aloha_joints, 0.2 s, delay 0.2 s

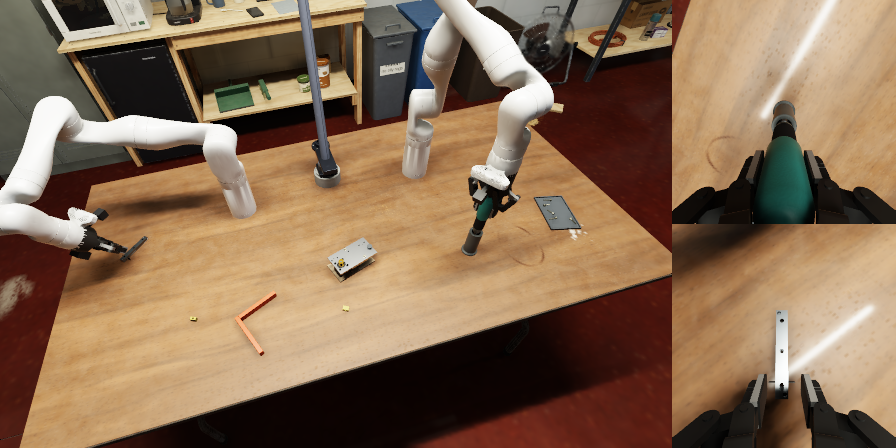R joints -100 74 -76 87 63 102 158, 170 -726 72, -35 27 -90, 62 79 0, 31. L joints 20 20 29 105 -12 57 -105, 461 345 199, 0 0 -100, -87 -50 0, 36. Camera 1001 -186 923, -64 13 -76, 26 96 -5
[0.341, 0.356, 0.509, 1.841, -0.210, 0.995, -1.836, 0.42, -1.749, 1.285, -1.331, 1.526, 1.106, 1.775, 2.765, 0.37]

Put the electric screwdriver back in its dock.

[0.340, 0.361, 0.507, 1.852, -0.214, 0.979, -1.833, 0.00, -1.748, 1.284, -1.331, 1.527, 1.107, 1.775, 2.765, 0.37]
